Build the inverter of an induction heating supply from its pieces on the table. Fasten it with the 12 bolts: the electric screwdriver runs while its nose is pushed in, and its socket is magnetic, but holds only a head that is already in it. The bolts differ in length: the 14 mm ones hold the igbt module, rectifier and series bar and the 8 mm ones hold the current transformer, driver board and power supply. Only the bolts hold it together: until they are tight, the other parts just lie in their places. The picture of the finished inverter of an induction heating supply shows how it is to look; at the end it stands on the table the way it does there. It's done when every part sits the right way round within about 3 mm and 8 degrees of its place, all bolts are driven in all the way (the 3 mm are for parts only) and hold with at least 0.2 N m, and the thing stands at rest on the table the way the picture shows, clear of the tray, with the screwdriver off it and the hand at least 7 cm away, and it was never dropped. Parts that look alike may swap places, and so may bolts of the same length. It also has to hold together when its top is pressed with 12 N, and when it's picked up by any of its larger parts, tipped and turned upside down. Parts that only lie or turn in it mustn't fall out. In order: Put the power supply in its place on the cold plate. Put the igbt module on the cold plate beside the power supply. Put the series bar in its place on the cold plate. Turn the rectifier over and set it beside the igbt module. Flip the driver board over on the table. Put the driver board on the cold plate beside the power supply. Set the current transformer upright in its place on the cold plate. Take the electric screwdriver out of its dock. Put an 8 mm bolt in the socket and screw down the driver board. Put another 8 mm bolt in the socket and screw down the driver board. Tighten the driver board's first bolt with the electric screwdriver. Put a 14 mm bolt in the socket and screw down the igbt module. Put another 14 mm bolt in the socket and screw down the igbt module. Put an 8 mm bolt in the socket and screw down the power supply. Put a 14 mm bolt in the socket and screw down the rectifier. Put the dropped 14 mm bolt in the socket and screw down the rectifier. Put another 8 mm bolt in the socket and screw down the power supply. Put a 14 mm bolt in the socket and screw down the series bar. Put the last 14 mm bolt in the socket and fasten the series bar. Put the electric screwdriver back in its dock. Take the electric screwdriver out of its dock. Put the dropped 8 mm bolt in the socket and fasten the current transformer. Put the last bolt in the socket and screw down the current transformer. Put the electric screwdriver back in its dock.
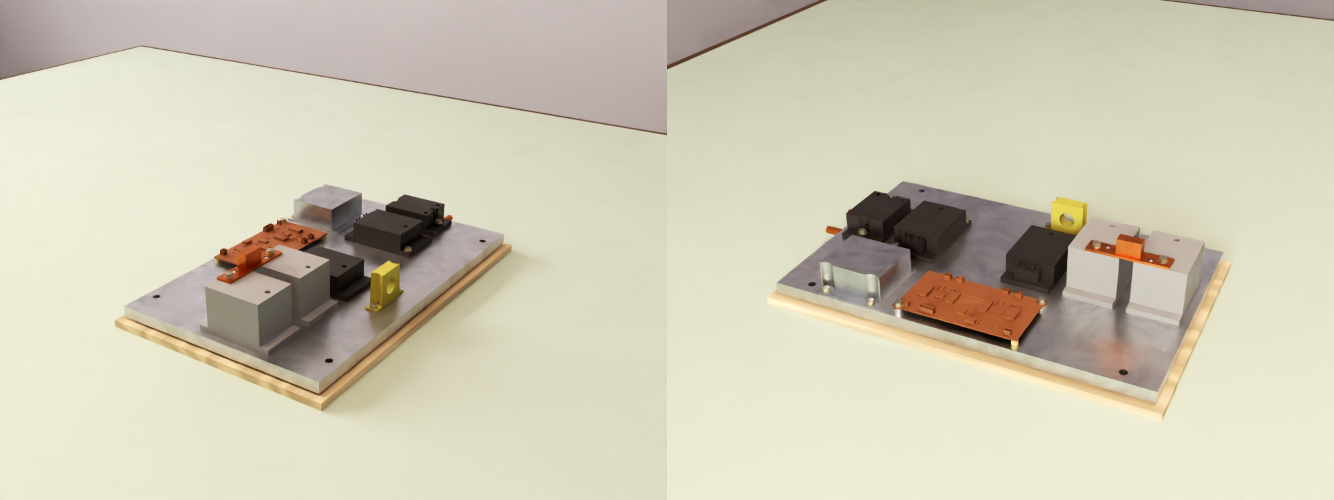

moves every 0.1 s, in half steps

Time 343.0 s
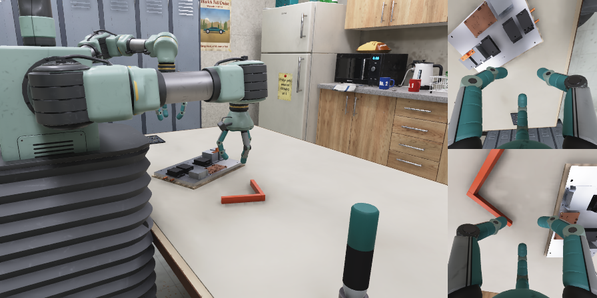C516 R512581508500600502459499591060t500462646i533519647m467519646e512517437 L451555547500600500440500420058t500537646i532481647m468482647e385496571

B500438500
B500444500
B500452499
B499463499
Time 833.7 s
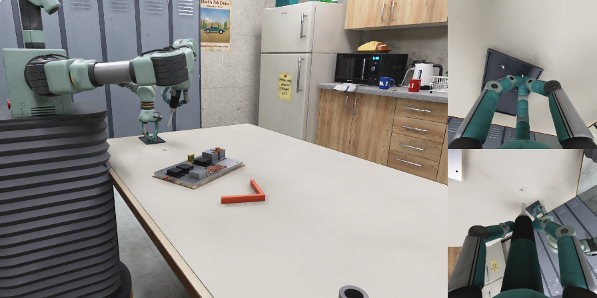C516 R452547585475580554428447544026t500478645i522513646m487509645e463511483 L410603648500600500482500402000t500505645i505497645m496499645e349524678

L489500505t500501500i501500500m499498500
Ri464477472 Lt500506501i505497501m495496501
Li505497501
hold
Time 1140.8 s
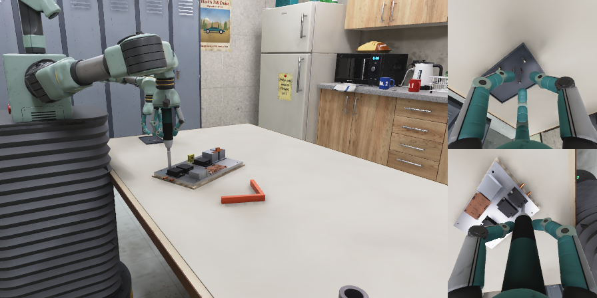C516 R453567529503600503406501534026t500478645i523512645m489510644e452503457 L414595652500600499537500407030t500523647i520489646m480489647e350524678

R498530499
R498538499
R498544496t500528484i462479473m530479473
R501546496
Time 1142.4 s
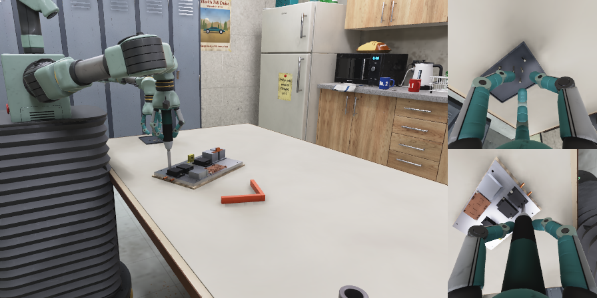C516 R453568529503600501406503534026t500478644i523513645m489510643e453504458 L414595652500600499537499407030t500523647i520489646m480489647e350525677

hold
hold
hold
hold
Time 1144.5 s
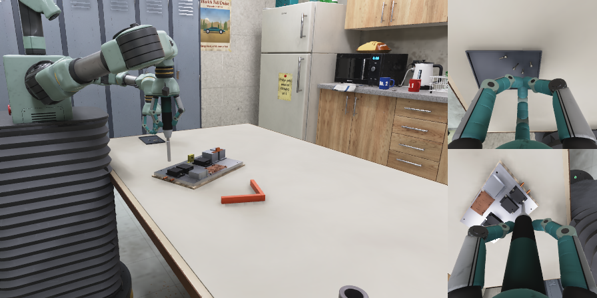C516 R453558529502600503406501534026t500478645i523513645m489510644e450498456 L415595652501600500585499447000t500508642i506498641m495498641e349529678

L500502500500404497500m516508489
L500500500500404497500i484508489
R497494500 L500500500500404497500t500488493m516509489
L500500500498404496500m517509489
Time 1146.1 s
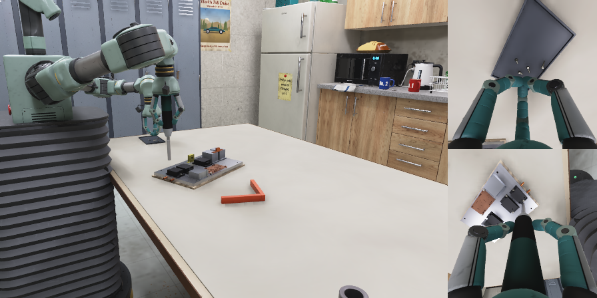C516 R453557529502600503406501534026t500478645i523513646m489510644e450498457 L416597652506600504495497600000t500507644i506497643m495497643e347544676

Ri463477473 L500500500495404494500t500492496i489506494m511506494
L498500499495404494500t500505503i505497504m495497504e500520493
L500500500495408494500m495497503e501508496
L500500500495414494500
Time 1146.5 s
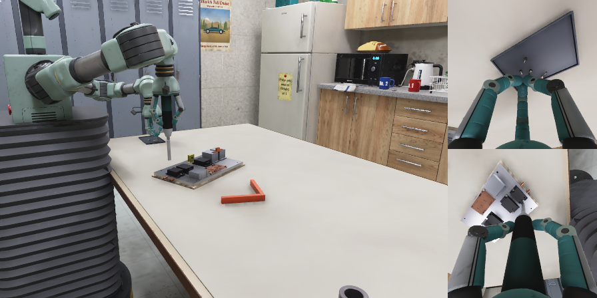C516 R453557529502600503406501534026t500478645i523513646m489510644e450498457 L416597652508600504451500587002t500510646i507496645m493496645e346548675

L500500500495424494500e500500500
L498500499496438495500
L498498499498454496500e502494501
L498498499497468498500
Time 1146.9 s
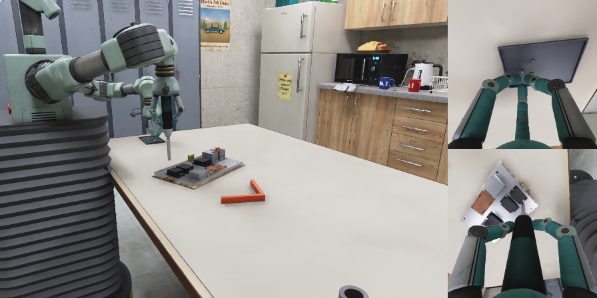C516 R453557529502600503406501534026t500478645i523513646m489510644e450498457 L416598652509599505419504559008t500512647i510495647m490494647e346548675

hold
hold
hold
L497498500
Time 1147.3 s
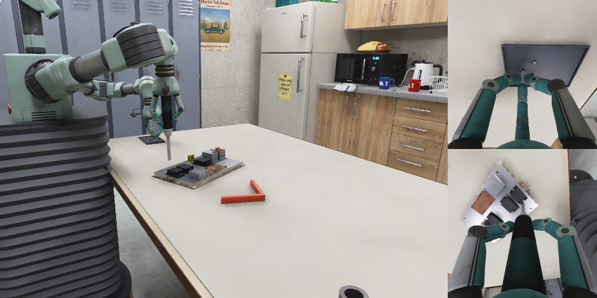C516 R453557529502600503406501534026t500478645i523513646m489510644e451498457 L416598652509599505415505552008t500512647i510495647m489494647e346548675

hold
hold
hold
hold
hold
hold
hold
hold
hold
hold
hold
Rm531481472
hold
hold
hold
hold
hold
hold
hold
hold
hold
hold
hold
hold
Ri463478473
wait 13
L498502499
L500506500
L499514502
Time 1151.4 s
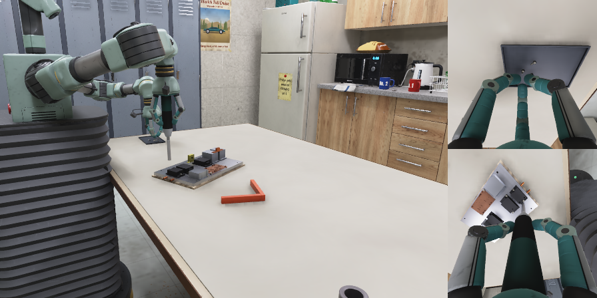C516 R453557529502600503406501534026t500478645i523513646m489510644e451498457 L416598652509599505415505552008t500512647i510495647m489494647e346548675

L500520503500498500500
L500524503
L500522500
L500518500
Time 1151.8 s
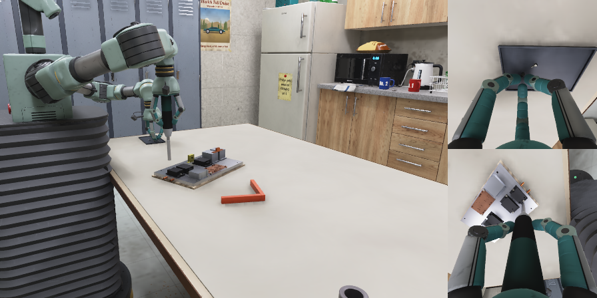C516 R453557529502600503406501534026t500478645i523513646m489510644e451498457 L417602652509599505414505552008t500512647i510495647m489494647e346550675

hold
L497506500
L497504500
hold
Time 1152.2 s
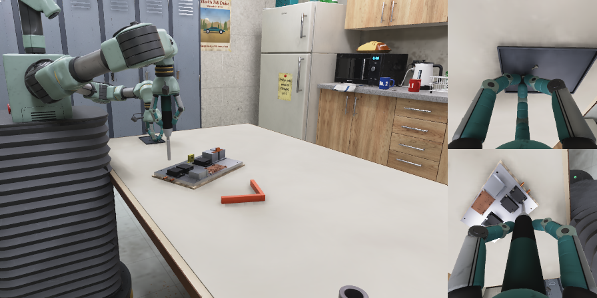C516 R453557529502600503406501534026t500478645i523513646m489510644e451498457 L417603652509599505414505551007t500512646i510494647m489494647e346551674

hold
Li500499500
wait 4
Lt500497500i497502500m504502500
Lt500496500i496502500
Lt500496500i496502500m505502500
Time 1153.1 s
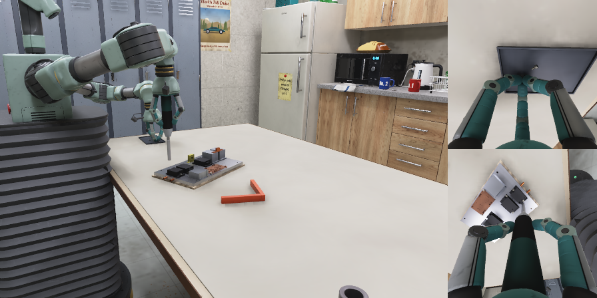C516 R453557529502600503406501534026t500478645i523513646m489510644e451498457 L417603652509599505414505551001t500508646i507496646m492496647e346551674

Lt500496501i496502501m505503500
Lt500499500i499500500m502501499
Lt500492495i489506493m512507492
Lt500483490i479512485m523513484
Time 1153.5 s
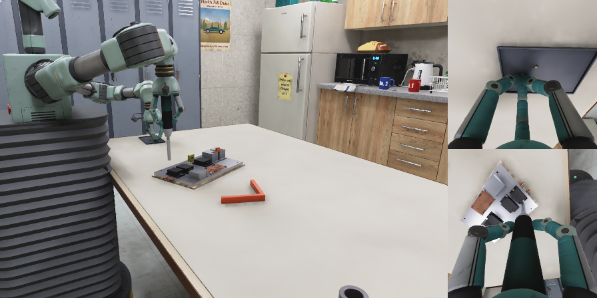C516 R453557529502600503406501534026t500478645i523513646m489510644e451498457 L417603652509599505414505551000t500506646i505497646m494496647e346551674

Lt500478486i473516478m528516477
L497500500i474515480
L497496500
L497488500t500481488
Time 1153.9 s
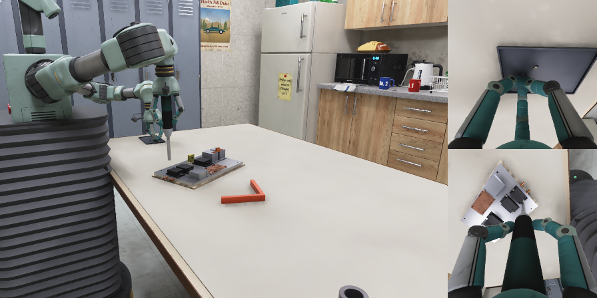C516 R453557529502600503406501534026t500478645i523513646m489510644e451498457 L417603652509599505414505551000t500505645i504498646m494497647e346551674

L497478500
L497470500
L498470499
L498474499
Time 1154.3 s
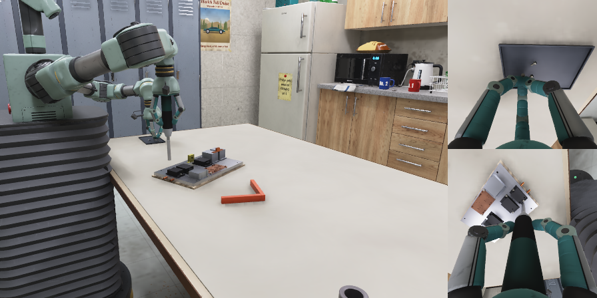C516 R453557529502600503406501534026t500478645i523513646m489510644e451498457 L417600653509599505414505551000t500505645i504498646m494497647e346549675

hold
hold
hold
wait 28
Ri463478474 L497494500
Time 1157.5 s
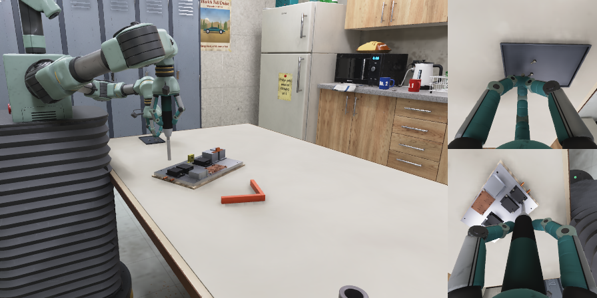C516 R453557529502600503406501534026t500478645i523513646m489510644e451498457 L417598652509599505414505551000t500505645i504498646m494497647e346548675

R498494499 L498488499501502498500
R498492499 L500480497501508498500
R498490499 L500472493500516500500
R497488500 L502468490500530500500
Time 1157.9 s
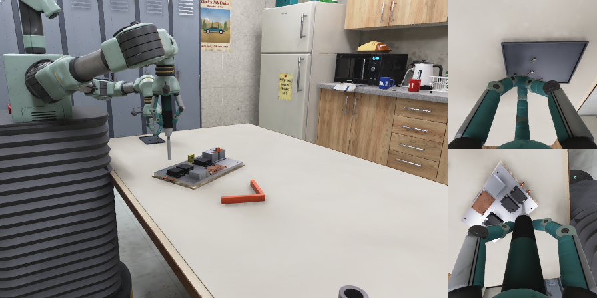C516 R453557529502600503406501534026t500478645i523513646m489510644e450497457 L417596652509599505416505554000t500505645i504498646m494497647e346547675

R496488502502500501500 L505466486500544500500
R497486508 L507472480500562497500
R496486512503498502500 L510476475500576497500
R497486515503498502500 L511484471498586496500
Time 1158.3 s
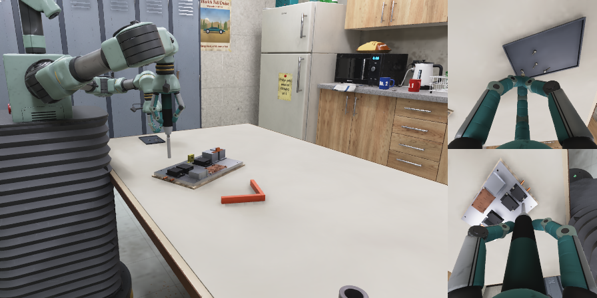C516 R453555530502600504406500534026t500478645i523513646m489510644e450497457 L419591649511599501440506580000t500505645i504498646m494497647e348543676

R496486519506498502500 L512486469499592494500
R497486522508498503500 L512488469500596493500
R496484527509498504500 L512488469501596491500
R497484529509496504500 L512490469501598488500
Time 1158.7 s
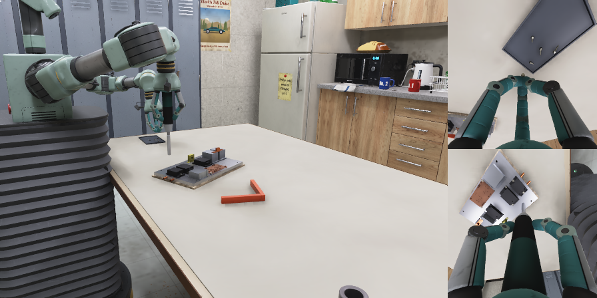C516 R453553534500600508406497533026t500478645i523513646m489510644e451497458 L421590644514599495488507599000t500505645i504498646m494497647e349540676

R499484533509496504500 L512490469502596487500
R498484538511496505500 L512490469502596487500
R497484542513496506500 L512490469503596485500
R496486544514494508500t499528484 L512490469503596482500
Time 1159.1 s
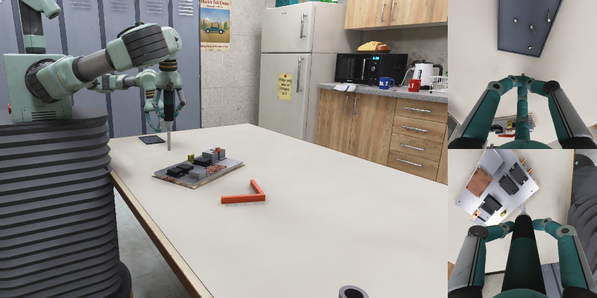C516 R453552540496599514405492530026t500478645i523513646m489510644e452497461 L423589639516598488541505591000t500505645i504498646m494497647e350538676

R497488547514494508500t499528484 L512490469504596481500
R497490549516494509500t499528484 L512490469505596479500
R496490551516494509500t499528484m531481471 L512488469506596477500
R496490551517494507500t499528484 L512490469506596477500
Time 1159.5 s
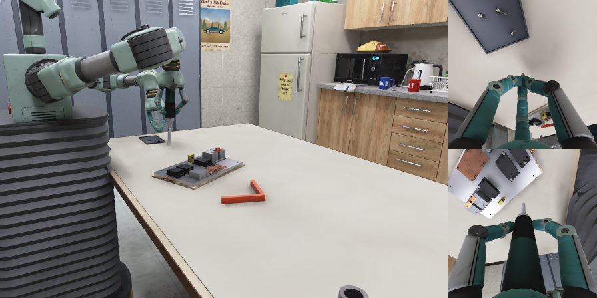C516 R453551548491597522405485526026t500478645i523513646m489510644e454499465 L426587634519596481581496558000t500505645i504498646m494497647e351536676

R496490551517494507500t499528484 L512490469507594476500
R498490552517494507500t499528484 L513490470507594473500
R498490552517494507500t499528484m531481472 L512490469508594471500
R498490552517494507500t499528484 L513490468508594471500
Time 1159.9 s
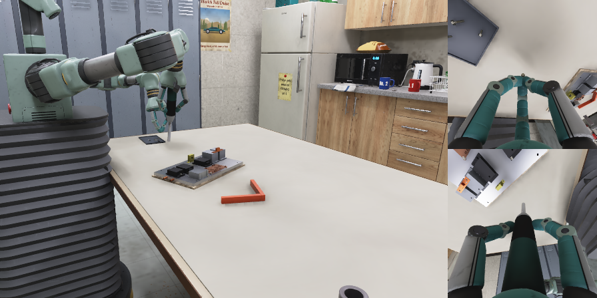C516 R452550556487595529404480522026t500478645i523513646m489510644e456501468 L428586630520595475597483517000t500505645i504498646m494497647e353535675

R496490551517494507500t499528484 L513490468509592470500
R496490551517496507500t499528484 L513490468509592467500
R496490551515496506500t499528484 L512490469510590465500
R498490552515496506500 L512490469511590464500
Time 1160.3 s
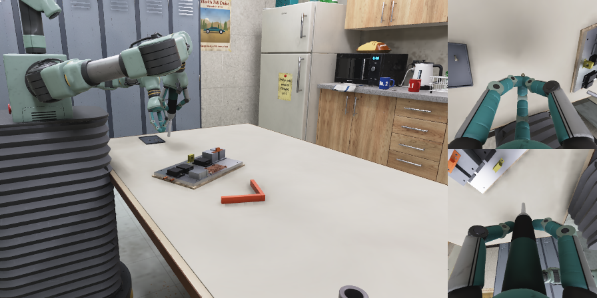C516 R452549565482591538405474517026t500478645i523513646m490510644e458503473 L431585624523592468586466461000t500505645i504498646m494497647e355534675

R498490552515494506500e510512531 L512490469511590464500
R496490551517494507500i462478473 L513490468512590462500
R497490547517494507500 L512490469512588459500
R496490544515496506500 L513490468512588459500
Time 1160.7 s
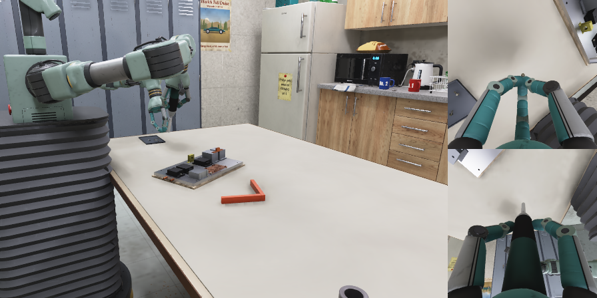C516 R452548574477586545406469511026t500478645i523513646m490510644e460505477 L433584619525589463549455425000t500505645i504498646m494497647e356534674

R498490540514496505500 L513490468513588458500
R498492538512496504500m530480472 L513490468514586456500
R499494533512496504500 L513490468513586453500
R497494529510498502500 L510490468513584453500
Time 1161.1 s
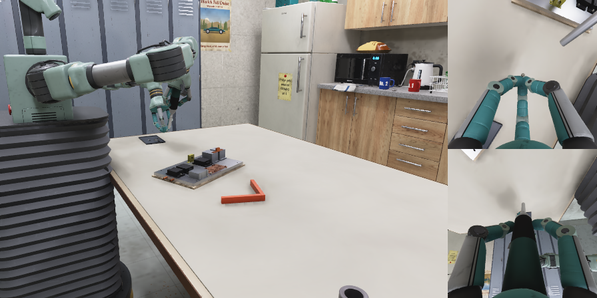C516 R452547580474582550406466507026t500478645i523513646m490510644e461508480 L436583613526586457497456410000t500505645i504498646m494497647e358534673

R497494525508498503500 L510490468513582453500
R498494520506498502500 L510492472513572458500
R499492516506498502500 L509492477511562464500
R496494512 L507494480509548470500
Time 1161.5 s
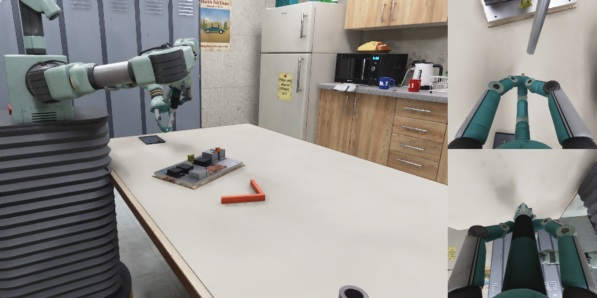C516 R452547584472580553407465504026t500478645i523513646m490510644e462509483 L438582609528583452454467417000t500505645i504498646m494497647e360535672

R496494509504500501500 L503494485508536479500
L501496491505522486500
L499496494503512492500
R497496500
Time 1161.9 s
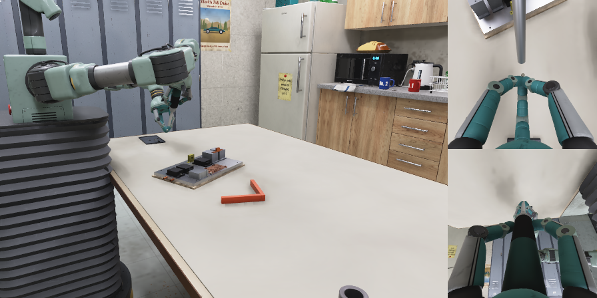C516 R451546585472579554407464504026t500478645i523513646m490510644e462510483 L438581608528582451442474423000t500505645i504498646m494497647e361535672

hold
hold
hold
hold
hold
hold
hold
hold
hold
hold
hold
hold
hold
hold
hold
hold
hold
hold
hold
Rm530479472
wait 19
Ri463477473
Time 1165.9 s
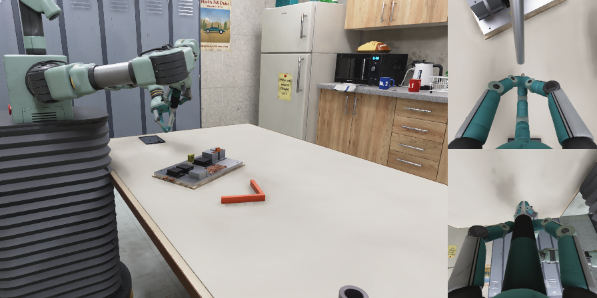C516 R451547585472579554407464504026t500478645i523513646m490510644e462510483 L438581608528582451441474423000t500505645i504498646m494497647e360535672

hold
Rm529479473
Ri462478473
hold
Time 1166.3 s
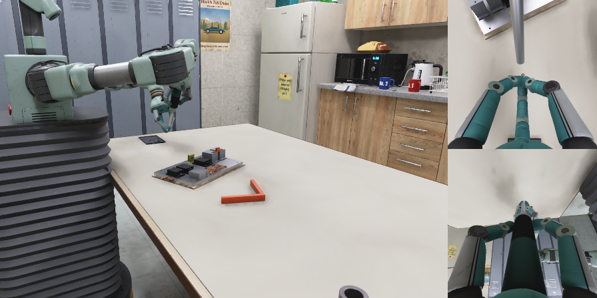C516 R451547585472579554407464504026t500478645i523512646m490510644e462510483 L438581608528582451441474423000t500505645i504498646m494497647e360535672

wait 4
Rt500529484
hold
hold
L498496499
L502490494
L507482490
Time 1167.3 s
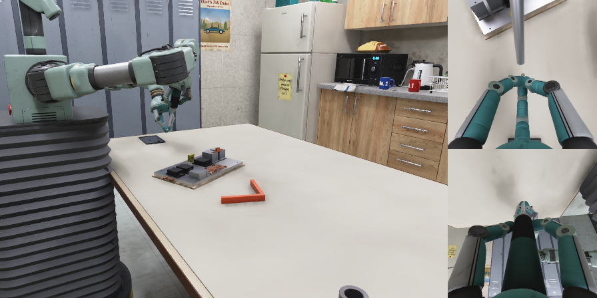C516 R451547585472579554407464504026t500478645i523512646m490510644e462510483 L438581607528582451441474423000t500505645i504498646m494497647e361535672

L510476485
L510474485
L508478486
L504482491
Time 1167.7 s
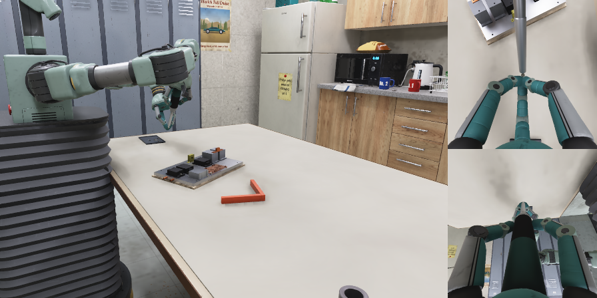C516 R452547585472579554407464504026t500478645i523512646m490510644e462510483 L440577605528582451441474423000t500505645i504498646m494497647e363533671

L501486496
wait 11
Rt500529483
hold
hold
hold
hold
L497498498
L498496496
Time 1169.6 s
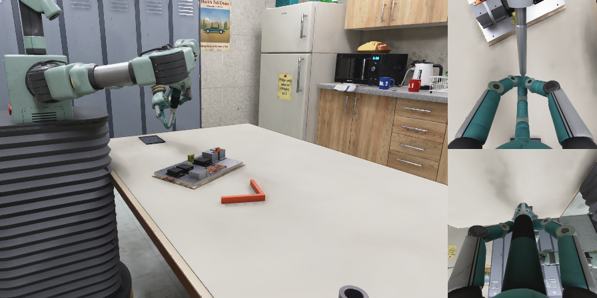C516 R451547585472579554407464504026t500478645i523512646m490510644e462510483 L440576605528582451441474423000t500505645i504498646m494497647e364532671

hold
L499494494
hold
hold
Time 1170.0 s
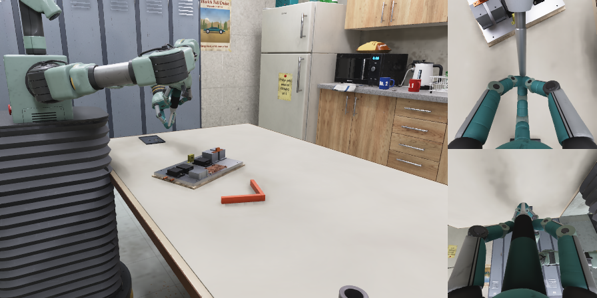C516 R451547585472579554407464504026t500478645i523512646m490510644e462510483 L441576604528582451441474423000t500505645i504498646m494497647e364532670

hold
L498496499
hold
hold
